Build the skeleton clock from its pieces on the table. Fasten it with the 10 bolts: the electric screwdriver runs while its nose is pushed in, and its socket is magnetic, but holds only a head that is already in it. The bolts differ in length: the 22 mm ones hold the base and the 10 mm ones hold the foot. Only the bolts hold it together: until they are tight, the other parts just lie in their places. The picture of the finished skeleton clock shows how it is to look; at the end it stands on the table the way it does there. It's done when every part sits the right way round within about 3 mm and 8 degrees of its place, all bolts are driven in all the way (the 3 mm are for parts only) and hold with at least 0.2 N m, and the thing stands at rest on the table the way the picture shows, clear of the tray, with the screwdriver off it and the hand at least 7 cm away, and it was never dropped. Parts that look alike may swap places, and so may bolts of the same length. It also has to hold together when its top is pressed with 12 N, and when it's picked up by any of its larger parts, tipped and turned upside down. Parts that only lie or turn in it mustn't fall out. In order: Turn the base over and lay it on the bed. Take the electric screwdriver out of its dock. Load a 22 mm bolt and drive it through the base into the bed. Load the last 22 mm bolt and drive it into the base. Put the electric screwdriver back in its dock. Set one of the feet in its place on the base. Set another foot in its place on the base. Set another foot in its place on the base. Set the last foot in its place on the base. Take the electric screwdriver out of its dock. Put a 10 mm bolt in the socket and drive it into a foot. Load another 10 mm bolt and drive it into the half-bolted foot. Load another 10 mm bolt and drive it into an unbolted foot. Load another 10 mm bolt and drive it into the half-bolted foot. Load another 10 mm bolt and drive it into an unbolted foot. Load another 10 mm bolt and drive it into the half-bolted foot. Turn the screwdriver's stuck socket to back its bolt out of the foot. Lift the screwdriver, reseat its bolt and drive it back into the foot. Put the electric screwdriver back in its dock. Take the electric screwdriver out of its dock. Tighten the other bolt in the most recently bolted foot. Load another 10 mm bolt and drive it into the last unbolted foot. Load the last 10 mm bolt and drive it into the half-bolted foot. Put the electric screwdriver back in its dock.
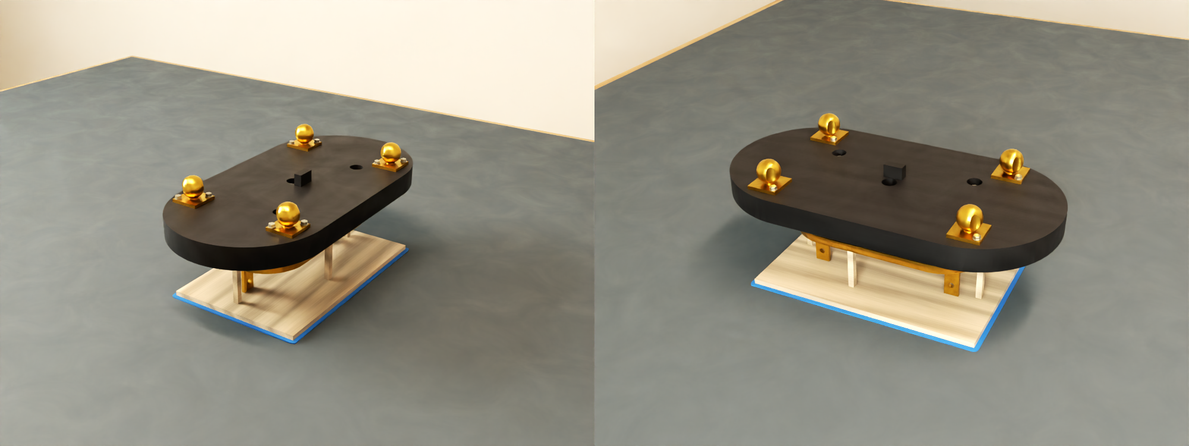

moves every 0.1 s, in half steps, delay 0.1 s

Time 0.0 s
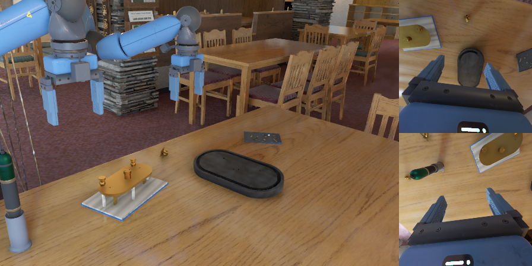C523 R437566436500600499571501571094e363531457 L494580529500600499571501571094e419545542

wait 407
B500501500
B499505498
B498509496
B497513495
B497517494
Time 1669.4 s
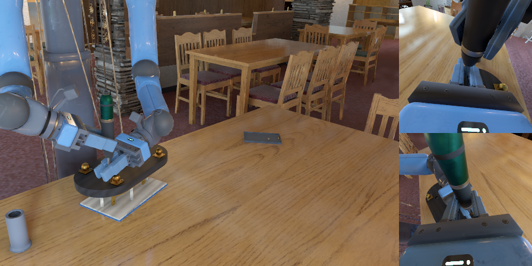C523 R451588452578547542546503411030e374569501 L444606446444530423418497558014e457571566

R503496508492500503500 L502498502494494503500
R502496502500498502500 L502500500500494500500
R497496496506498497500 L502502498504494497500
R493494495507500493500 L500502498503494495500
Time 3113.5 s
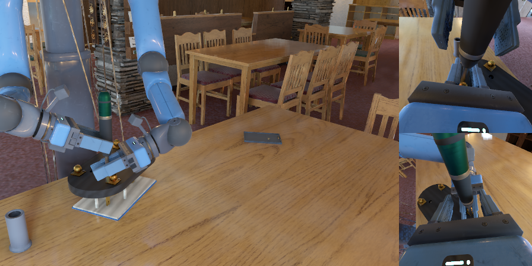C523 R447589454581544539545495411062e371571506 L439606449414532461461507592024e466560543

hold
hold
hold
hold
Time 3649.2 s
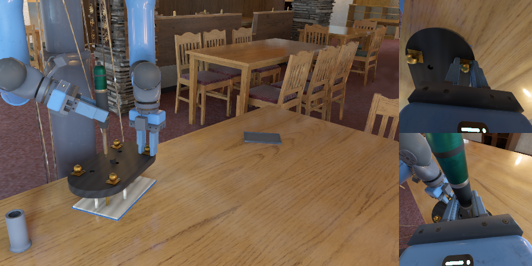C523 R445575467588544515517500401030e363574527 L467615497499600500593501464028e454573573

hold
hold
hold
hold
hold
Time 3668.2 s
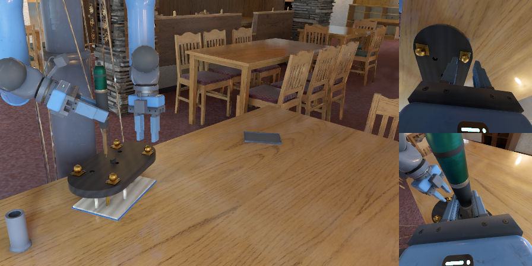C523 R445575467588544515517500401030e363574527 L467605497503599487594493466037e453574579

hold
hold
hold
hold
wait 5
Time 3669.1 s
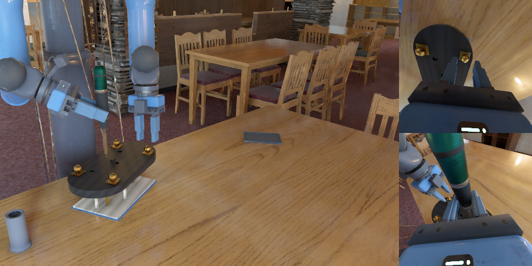C523 R445575467588544515517500401030e363574527 L467605497503599487594493466037e453574579

hold
hold
hold
hold
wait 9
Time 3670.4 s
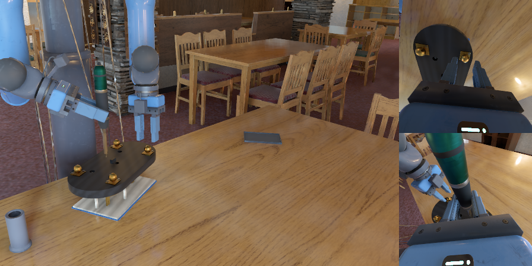C523 R445575467588544515517500401030e363574527 L467605497503599487594493466037e453574579

hold
hold
hold
hold
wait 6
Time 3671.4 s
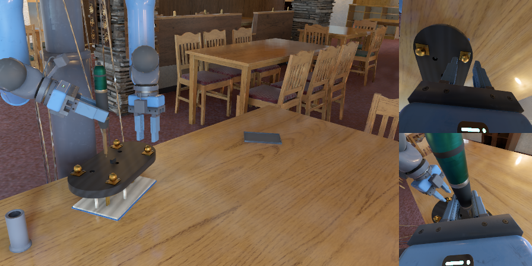C523 R445575467588544515517500401030e363574527 L467605497503599487594493466037e453574579

hold
hold
hold
hold
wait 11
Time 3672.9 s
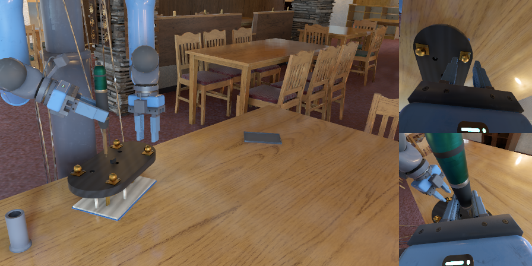C523 R445575467588544515517500401030e363574527 L467605497503599487594493466037e453574579

hold
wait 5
R503498506 L505498503500498500500
R513500520 L514496510498490500500
R526502537 L527492520498480502500
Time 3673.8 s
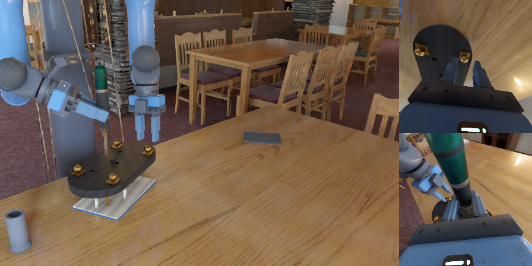C523 R446575467588544515517500401030e363574527 L468604497503599487594493467037e453574579

R538502551 L547490531497468505500
R548502563 L563490539497458505500
R551502571 L569494544497452505500
R549504571500498500500 L572498548499450504500
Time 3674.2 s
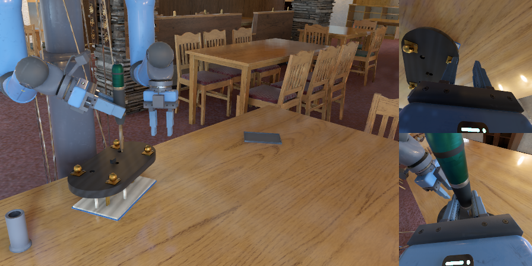C523 R455576479588545515517500401030e360574532 L479602504503599485600496494037e453574583

R546504562 L570504548499448506500
R538506549 L567508544499448506500
R525510533 L569510540501448506500
R513514518 L570512536503448508500
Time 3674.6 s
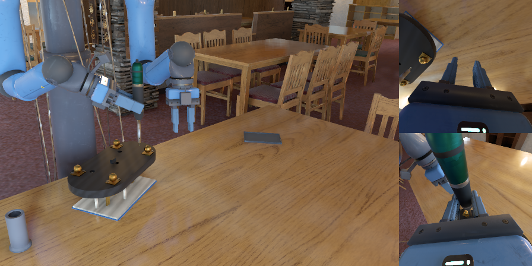C523 R464578492588545516518500402030e356574534 L494604515504599486595501533037e453574587

R505516505 L568516534503448508500
R500518500 L566520536503448506500
L564518537505448505500
L563516539507448505500
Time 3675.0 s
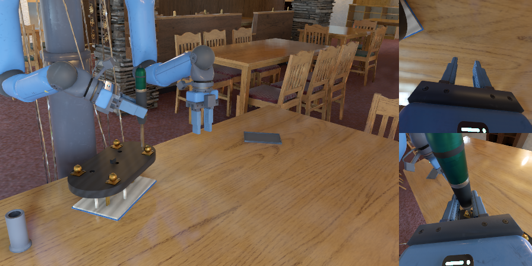C523 R465582493588545516518500402030e355574534 L509608522503599489574506567037e455574585

L561518539509448505500
L556518536509450505500
L549516529507456505500
L540514522507464503500
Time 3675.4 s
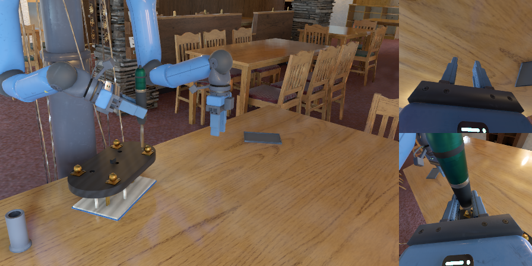C523 R465582493588545516518500402030e355574534 L522612530501600496543504590037e460573582

L529510516506474501500
L518506511504484501500
L509502505500492502500
L502500502500498500500
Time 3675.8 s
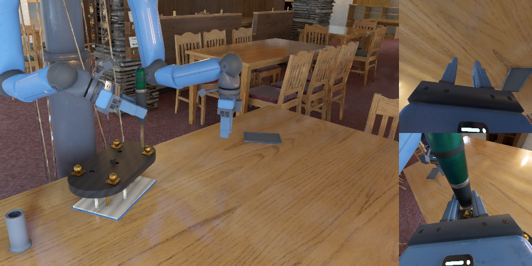C523 R465582493588545516518500402030e355574534 L528614534499600499526501596037e465573579

hold
hold
hold
hold
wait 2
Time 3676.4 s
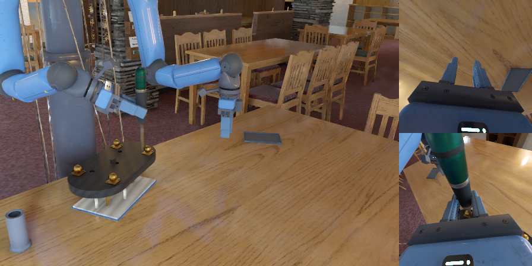C523 R465582493588545516518500402030e355574534 L528614534499600499526501596037e465573579

hold
hold
hold
hold
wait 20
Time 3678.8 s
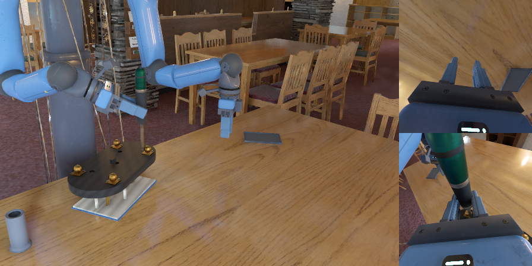C523 R465582493588545516518500402030e355574534 L528614534499600499526501596037e465573579

hold
hold
hold
hold
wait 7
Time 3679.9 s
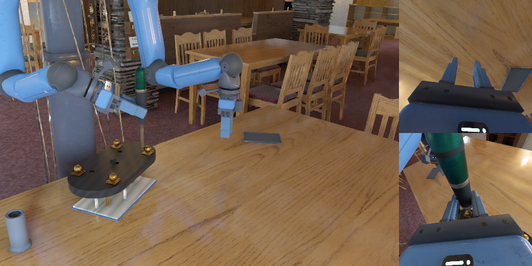C523 R465582493588545516518500402030e355574534 L528614534499600499526501596037e465573579

hold
hold
hold
hold
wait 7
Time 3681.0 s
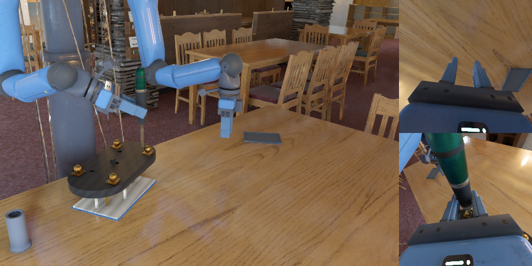C523 R465582493588545516518500402030e355574534 L528614534499600499526501596037e465573579

hold
hold
hold
hold
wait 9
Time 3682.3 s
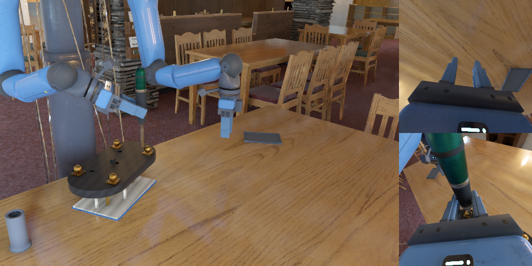C523 R465582493588545516518500402030e355574534 L528614534499600499526501596037e465573579

hold
R500498502
R501500508
R500500512
R499504508
R501506504
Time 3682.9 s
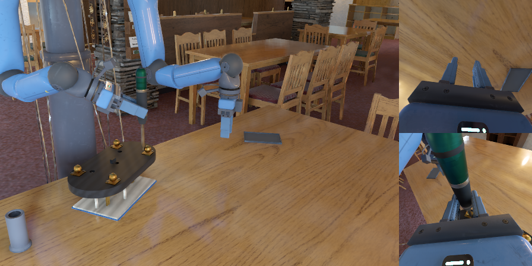C523 R466582494588545516518500402030e354574535 L528614534499600499526501596037e465573579

R501508504
R498508502
R498506500
R500504500
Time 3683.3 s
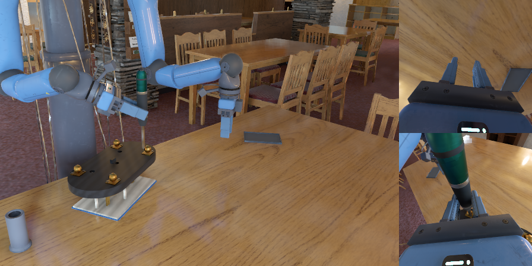C523 R466584495588545516518500402030e353573535 L528614534499600499526501596037e465573579

R500504500
R498504500
R498504500
hold
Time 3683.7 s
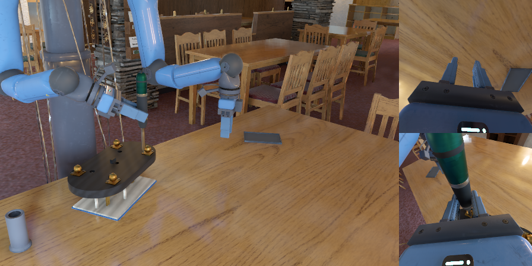C523 R466585495588545516518500402030e353573536 L528614534499600499526501596037e465573579

R500500500
hold
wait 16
R500500500
hold
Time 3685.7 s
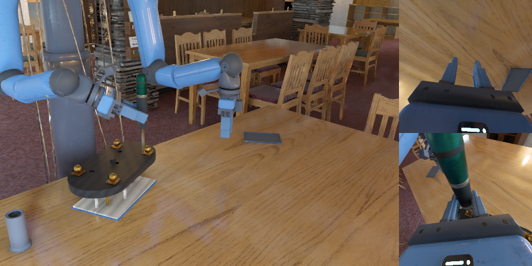C523 R466586495588545516518500402030e353573536 L528614534499600499526501596037e465573579

R500500500
R498502500
hold
R500500500
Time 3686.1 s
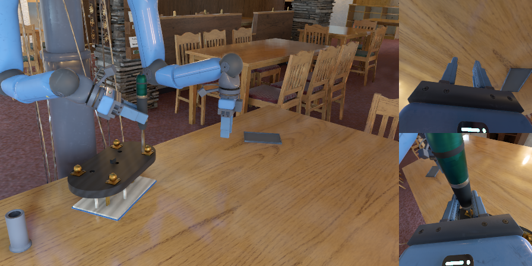C523 R466587495588545516518500402030e353573536 L528614534499600499526501596037e465573579

R500500500
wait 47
R500502500
R500508500
R500510500
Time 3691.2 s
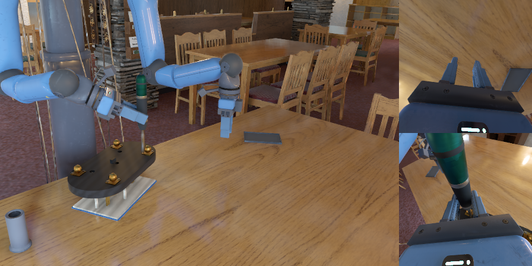C523 R465587495588544516518500402030e353573536 L528614534499600499526501596037e465573579

R500510500
R500510500
R502512500
R502512500
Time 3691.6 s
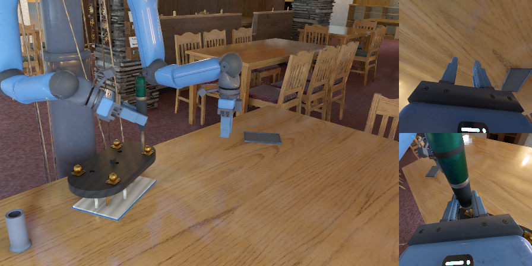C523 R465588495588544516518500402030e353573536 L528614534499600499526501596037e465573579

hold
R502514500
hold
R502514500
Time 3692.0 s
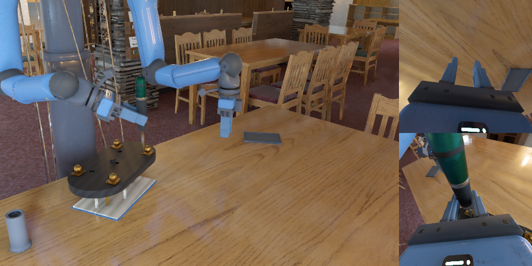C523 R465588495588544516518500402030e353573536 L528614534499600499526501596037e465573579

hold
R502514500
hold
R502514500
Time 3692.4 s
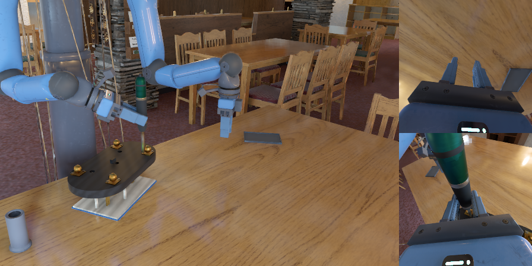C523 R465588495588544516518500402030e353573536 L528614534499600499526501596037e465573579

hold
R502514500
hold
R502514500
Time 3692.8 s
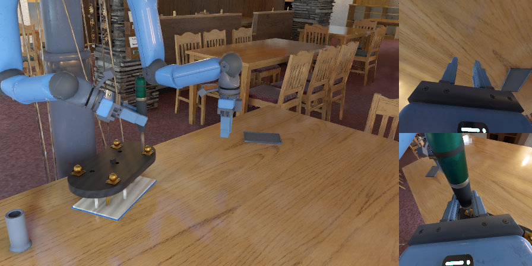C523 R465588495589544516518500402030e353573536 L528614534499600499526501596037e465573579

R502516500
hold
R502514500
hold
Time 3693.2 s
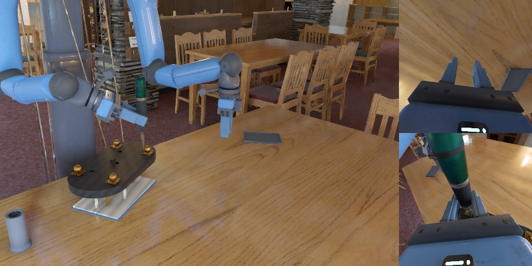C523 R465588495589544516518500402030e353573536 L527614534499600499526501596037e465573579

hold
R502514500
hold
R502514500
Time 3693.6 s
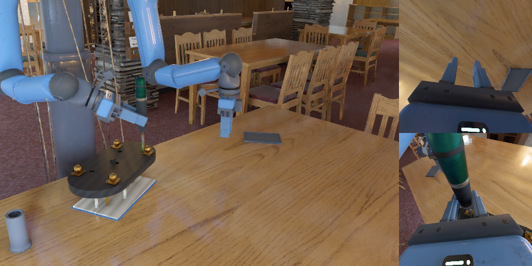C523 R465588495588544516518500402030e353573536 L528614534499600499526501596037e465573579

hold
hold
R502514500
hold
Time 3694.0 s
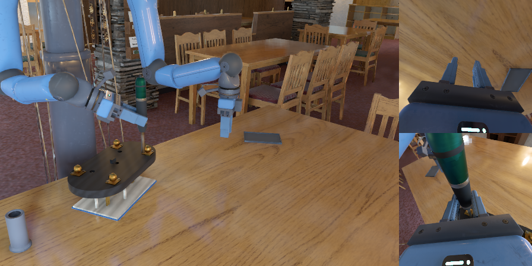C523 R465588495589544516518500402030e353573536 L528614534499600499526501596037e465573579

R502514500
hold
R502514500
hold
